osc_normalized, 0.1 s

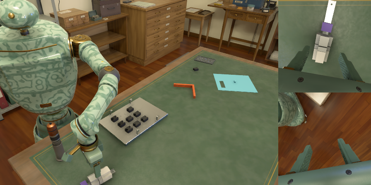R 428 -252 248, 0 0 -100, 99 -13 0, 60. L 660 202 87, 0 0 -100, -95 -31 0, 67. Base. Camera 1195 226 775, -79 24 -57, 29 96 -1

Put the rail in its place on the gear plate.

[0.000, 0.000, 0.000, 0.000, 0.000, 0.000, -0.09, 0.003, 0.017, -0.077, 0.000, 0.002, 0.008, -0.17, 0.000, 0.000, 0.000]
